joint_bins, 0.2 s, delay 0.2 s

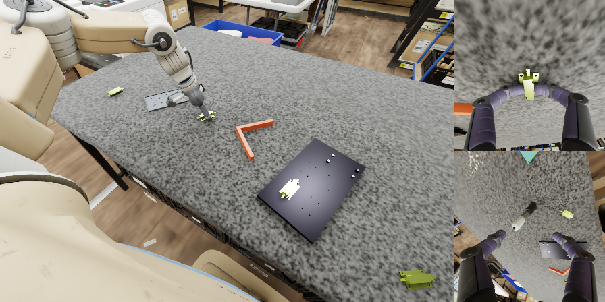R joints 169 44 -129 103 -85 36 -13, 393 -369 312, 34 1 -94, -82 50 -29, 80, tips 0 -49 146, 0 48 146. L joints 105 53 -113 83 -58 8 1, 509 386 3, 28 -17 -94, 53 85 0, 11, tips 0 14 130, 0 -14 131. Torso joints 356. Base. Head 33 51. Camera 102 41 459, 53 34 -78, 54 -84 0

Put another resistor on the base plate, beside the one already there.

128 128 128 128 128 128 128 163 128 128 128 128 128 128 128 128 128 128 128 128 128 0 128 127 128 128 130 128 128 128 128 128 128 128
